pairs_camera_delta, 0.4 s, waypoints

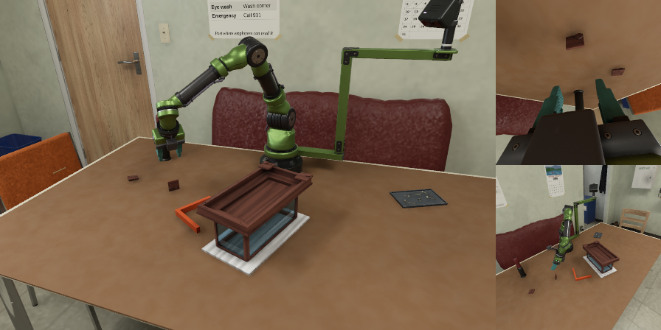R -272 -37 1206, -16 58 80, -91 24 -35, 54. Camera 625, -3 -90 -43

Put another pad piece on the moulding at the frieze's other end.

position x=+7 y=+84 z=+29 rotation rx=+22.4 ry=-6.7 rz=+10.8
